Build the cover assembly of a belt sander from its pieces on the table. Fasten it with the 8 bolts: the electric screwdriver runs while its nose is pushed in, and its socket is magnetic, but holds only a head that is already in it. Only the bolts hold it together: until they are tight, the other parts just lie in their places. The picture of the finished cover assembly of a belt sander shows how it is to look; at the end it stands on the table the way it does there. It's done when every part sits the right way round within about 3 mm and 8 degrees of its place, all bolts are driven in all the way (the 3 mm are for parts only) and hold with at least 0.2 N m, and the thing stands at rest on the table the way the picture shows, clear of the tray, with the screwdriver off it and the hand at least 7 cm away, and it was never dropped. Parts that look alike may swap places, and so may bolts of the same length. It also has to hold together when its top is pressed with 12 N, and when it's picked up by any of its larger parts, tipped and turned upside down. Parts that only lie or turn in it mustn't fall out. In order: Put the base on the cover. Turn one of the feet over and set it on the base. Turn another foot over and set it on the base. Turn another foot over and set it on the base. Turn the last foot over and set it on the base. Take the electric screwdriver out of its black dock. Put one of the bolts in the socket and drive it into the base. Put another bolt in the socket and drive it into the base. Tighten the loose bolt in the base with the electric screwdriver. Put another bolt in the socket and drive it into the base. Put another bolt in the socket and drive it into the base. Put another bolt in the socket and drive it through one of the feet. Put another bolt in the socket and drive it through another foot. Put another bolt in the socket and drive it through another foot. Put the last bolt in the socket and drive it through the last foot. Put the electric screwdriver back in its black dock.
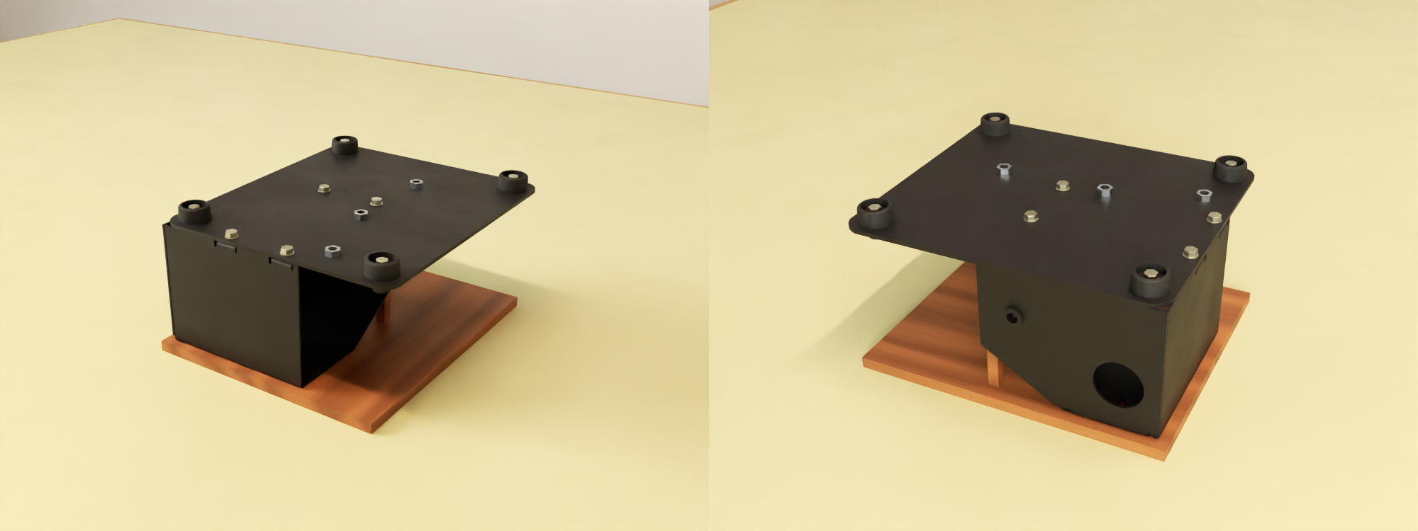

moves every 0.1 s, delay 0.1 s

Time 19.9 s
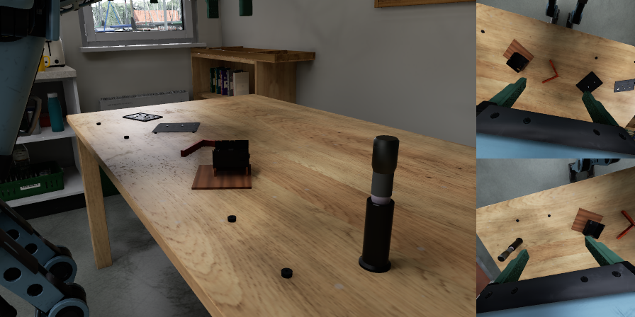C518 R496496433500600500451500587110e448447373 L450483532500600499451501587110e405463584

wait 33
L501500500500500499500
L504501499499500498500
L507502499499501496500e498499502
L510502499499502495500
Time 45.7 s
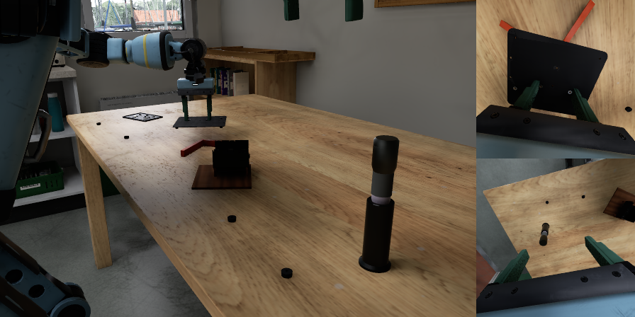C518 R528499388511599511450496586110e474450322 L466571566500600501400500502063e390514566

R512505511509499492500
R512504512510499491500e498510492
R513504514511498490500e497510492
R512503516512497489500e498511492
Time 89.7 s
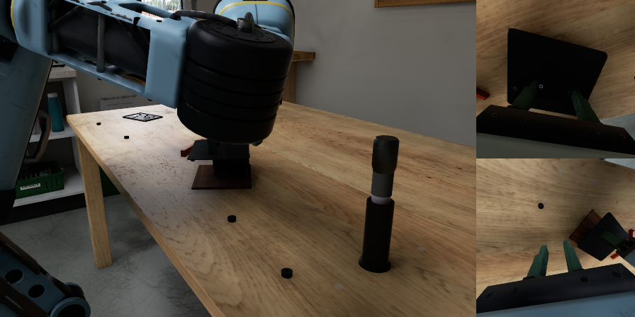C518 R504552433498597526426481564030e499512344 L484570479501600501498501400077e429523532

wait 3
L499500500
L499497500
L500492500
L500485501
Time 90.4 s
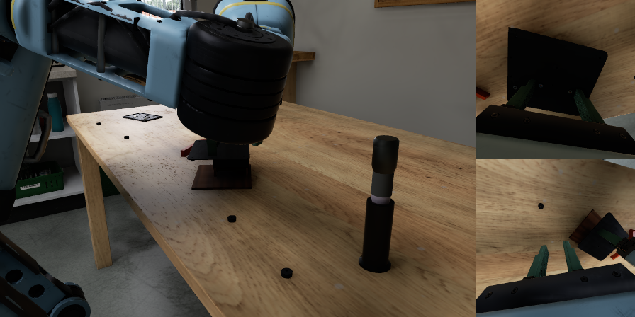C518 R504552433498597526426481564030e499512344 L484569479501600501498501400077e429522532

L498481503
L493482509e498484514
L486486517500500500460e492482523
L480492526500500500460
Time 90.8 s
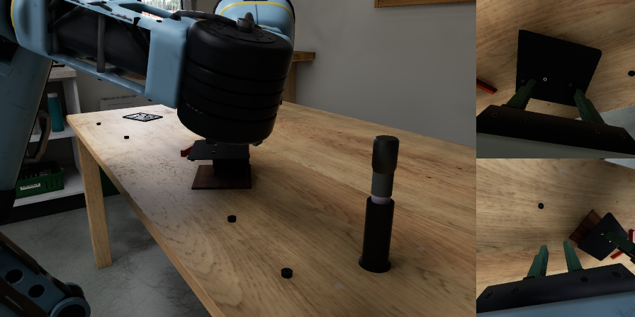C518 R504552433498597526426481564030e499512344 L482561482501600501498501400077e428516538

L474498532500500501460
L471502537500500501470
L469504540
L469504540500501500500
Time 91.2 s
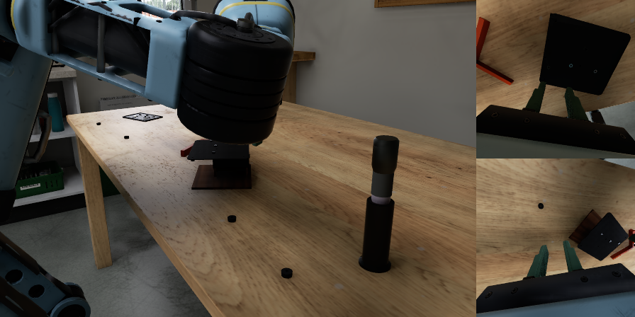C518 R504552433498597526426481564030e499512344 L471560496501600501498501400030e414516552

L469504540
L468504539
L468504540
L469504540
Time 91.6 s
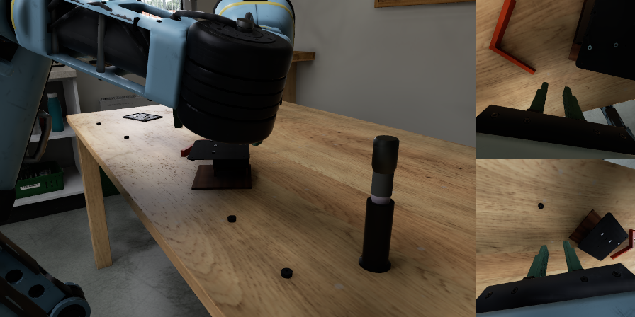C518 R504552433498597526426481564030e499512343 L457562514501600501497501400030e394515564

L469505539500501501500
L469504539
L468504539e452484511
L468504539
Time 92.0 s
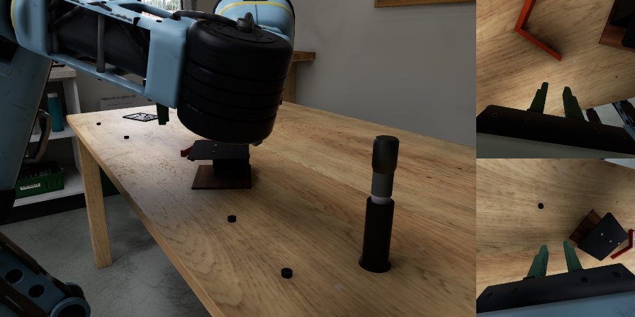C518 R504552433498597526426481564030e499512343 L443564531501600501496501400030e373510570

L468504539
L468504540
L469503540500501500500
L469503540
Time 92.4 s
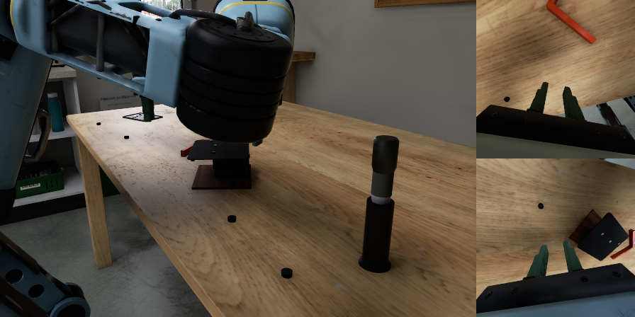C518 R504552433498597526426481564030e499512343 L429566549501600501496501400030e353502571

L469503540
L469504540
L469504540500500501500
L468504540
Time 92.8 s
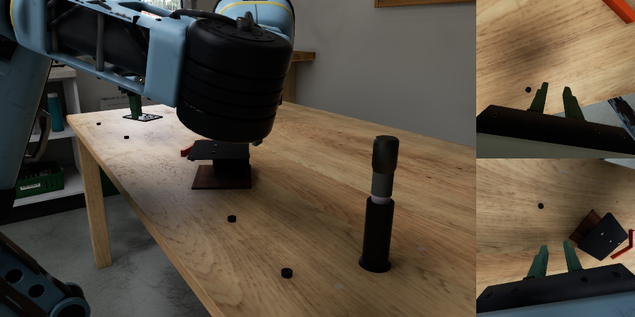C518 R504552433498597526426481564030e499512343 L415567567501600501495501400030e339495569

L468504539500501500500
L468504538
L468504539
L469505539
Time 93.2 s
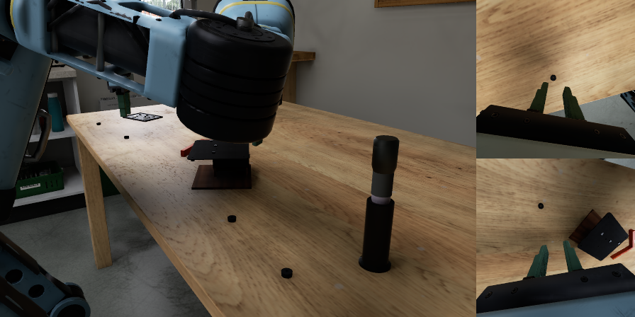C518 R504552433498597526426481564030e499512343 L401569584500600500494500400030e330489565

L469505540
L469505540
L469505540
L469505539500501500500
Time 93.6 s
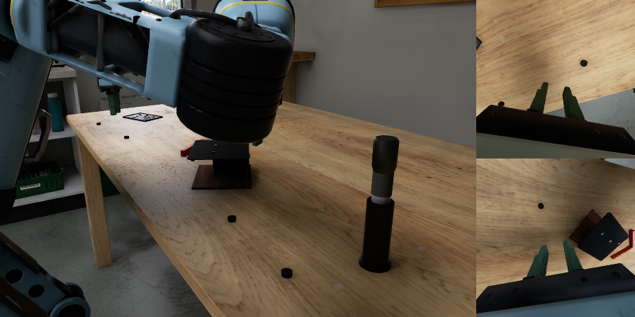C518 R504552433498597526426481564030e499512343 L388571601501600500494500400030e327486564

L469504539
L469503540
L470504539
L470505538501501501500
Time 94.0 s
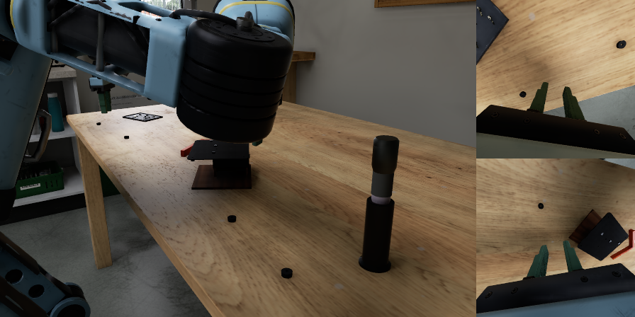C518 R504552433498597526426481564030e499512343 L374573619501600499493500400030e329488565

L472507534
L478512527
L485516519
L492518510
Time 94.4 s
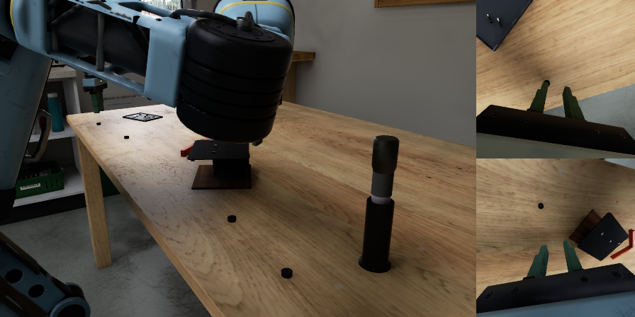C518 R504552433498597526426481564030e499512343 L363577632501600500492500400030e335495567

L497517504
L499513501
L499508501
L500504500
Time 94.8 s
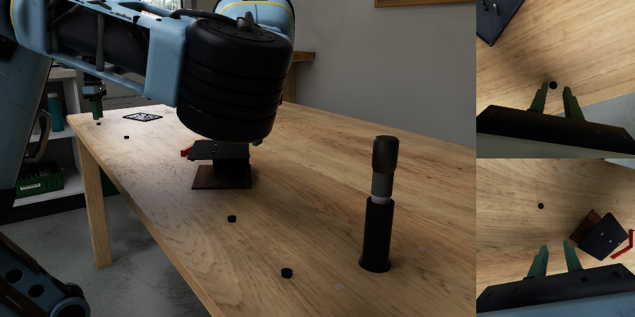C518 R504552433498597526426481564030e499512344 L362583634500600500492500400030e338498568

hold
hold
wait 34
L500501500
L499503501
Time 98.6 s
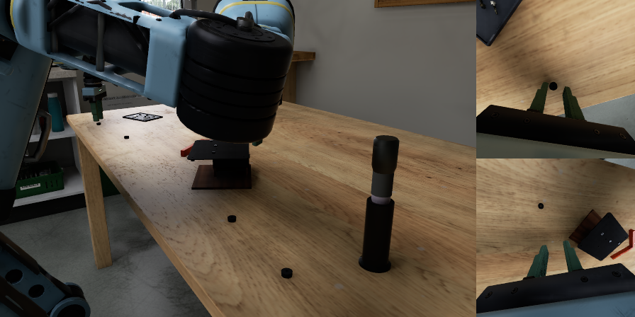C518 R504552433498597526426481564030e499512344 L362584634500600500492500400030e338499568

L499505502
L499507503
L499508502
L500507501
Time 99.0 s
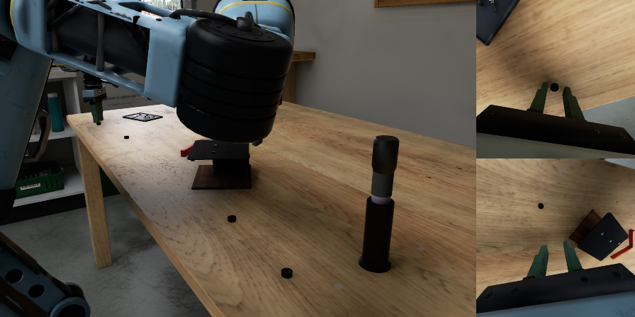C518 R504552433498597526426481564030e499512344 L361586635500600500492500400030e340501568

L500504501
hold
L500501500
L500501500500500500470
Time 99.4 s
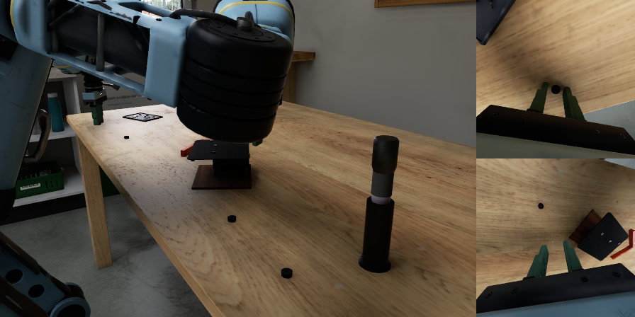C518 R504552433498597526426481564030e499512344 L361588635500600500492500400030e341502568

L500500500
hold
hold
hold
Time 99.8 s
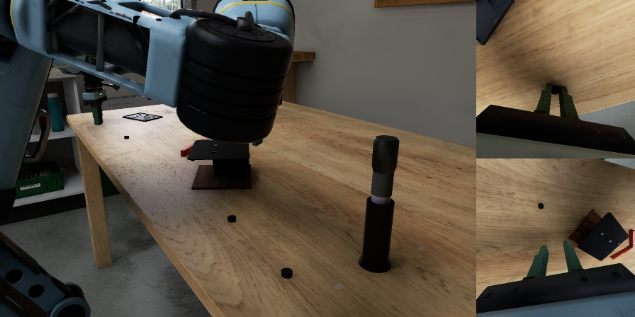C518 R504552433498597526426481564030e499512344 L361588635500600500492500400016e341502568

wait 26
R500499501501503501500 L500497500
R500499503502507503500 L500493500
R499498506505515506500 L502487498499500499500
R499496510508524510500 L506482494498501499500
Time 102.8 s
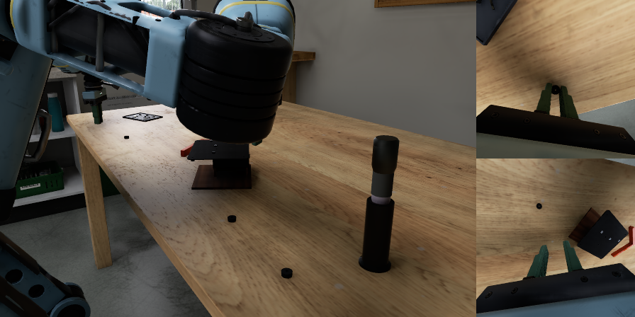C518 R504551434497596528432477569030e498512343 L361586635500600500492500400016e339500568

R498494512509531514500 L513480486497502497500
R498493514511535518500 L520481477496503495500
R498492515512537521500 L528483469494504493500
R498491515511537523500 L534485463492505491500
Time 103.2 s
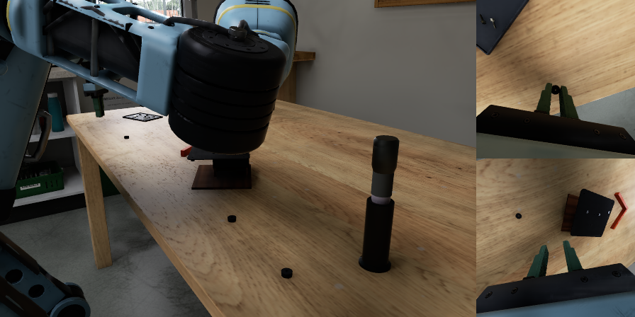C518 R503549440493589545478455586030e496514340 L368577628506600495488496401016e333493567

R498491516510536525500 L536487461491505491500
R498492516510535527500 L536488460491505490500
R498492516510534530500 L537488459492505490500
R498492515510532531500 L537488459492505490500
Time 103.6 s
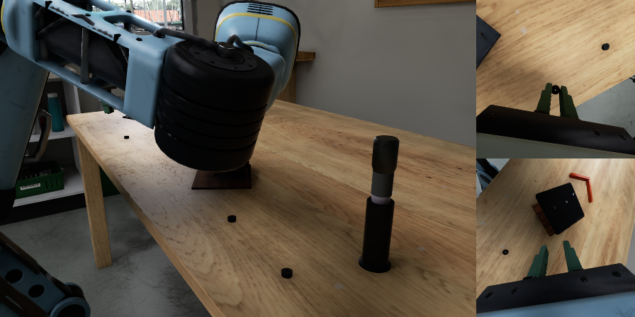C518 R502545447490577563544447572030e493518338 L384572611518597482480486403016e329488565

R498491515510530532500e494506496 L538488459492505489500
R498491515509528534500 L538487460492505489500
R499491514508526536500 L537487461493505489500
R499491514508524537500 L537487460493505489500
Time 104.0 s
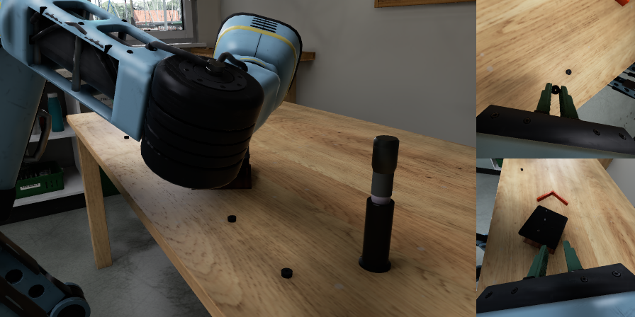C518 R502541454487561578590474536030e490521337 L400566593531590470469480407016e328487565

R499491514508523539500 L537487460493505489500
R498491514508521540500 L537487461493504489500
R498490515507518540500 L537487461493504489500
R498490515507516541500 L536486460494504489500
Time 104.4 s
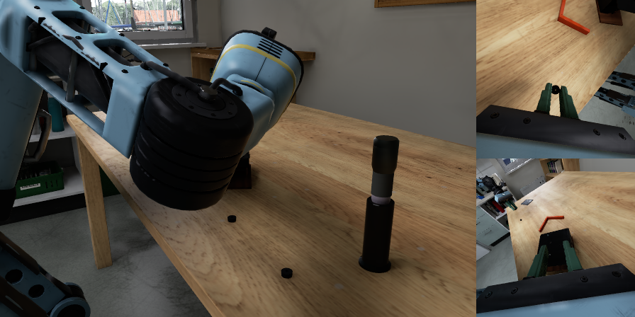C518 R501537460484541590595530503030e488527338 L416561575542581459460476412016e330488565

R498490514507513543500 L536486460494504489500
R498491513507511543500 L536486461494504488500
R498491513506509543500 L537486461494504488500
R499490513506507543500 L536486461494504488500
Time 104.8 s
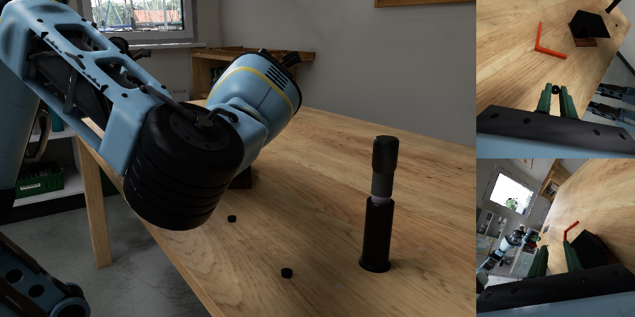C518 R500532466482520596557582494030e485534341 L432555558552569449450476417016e334493567

R498491516505505538500 L536486461494503488500e516513505
R497493519504503530500 L535485461495503488500
R496495521503501521500 L535485461495503488500
R496498522502500512500 L535486460494502488500
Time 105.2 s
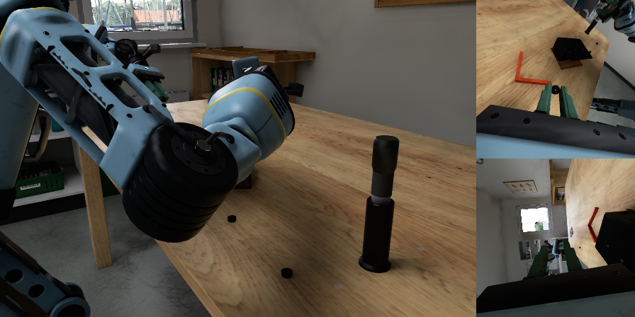C518 R500529473482503598508600499030e484540348 L448548540560554441442479421016e342500569

R497499519501500505500 L535485461495502488500
R498499513 L535485461495502488500e527520502
R499500506 L536486461495502488500
R499500502 L535486461495502488500
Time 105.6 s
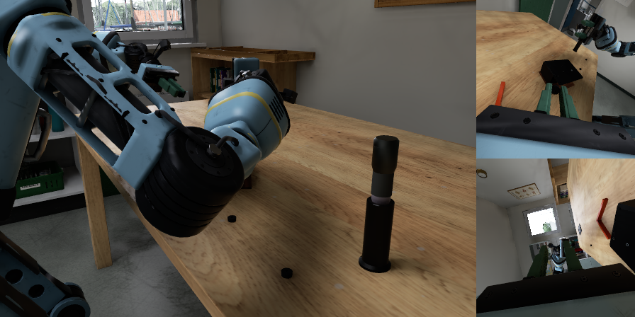C518 R499528481482500598500600500030e486541354 L463542523566537435436484425016e354509570

L535485462495501487500
R500500500 L535485463495501487500
L535486462495501488500
L535485462496501488500
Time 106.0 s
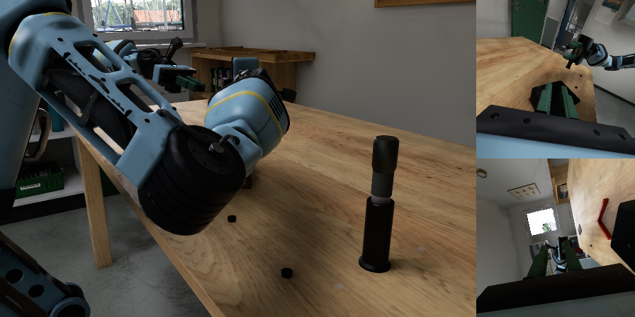C518 R498528481482500598500600500030e486541354 L479536506570519431431491428016e369521566

L532486464496500488500e536522486
L528488469496500489500
L522491476497500492500
L514494485498500495500
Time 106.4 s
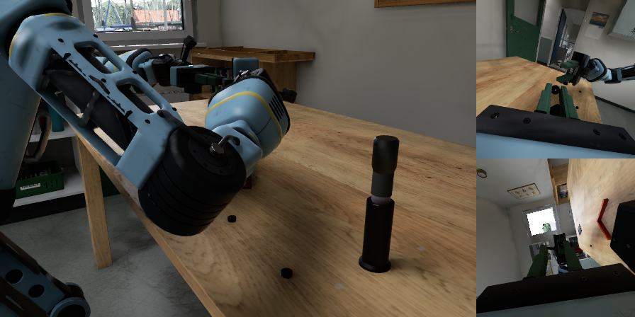C518 R498528481482500598500600500030e486541354 L492530491571503430430498429016e384531559

L507496492
hold
hold
hold
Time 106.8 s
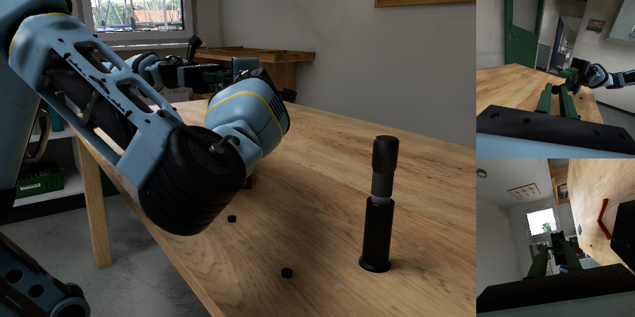C518 R498528481482500598500600500030e486541354 L495529488571500430430500429016e386532558

L500500500
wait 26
R499500503
R498500506
R498501509
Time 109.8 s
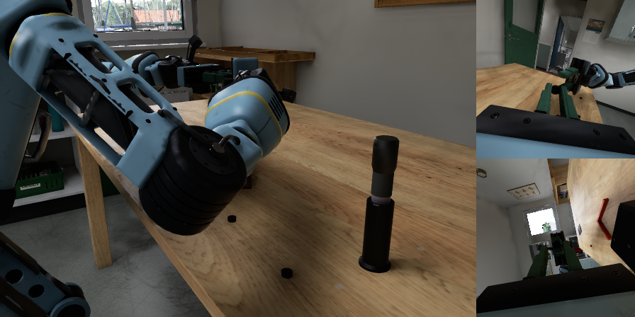C518 R498528482482500598500600500030e487541355 L495529488571500430430500429016e386532558

R497501512
R497501512
R498501510
R498501507
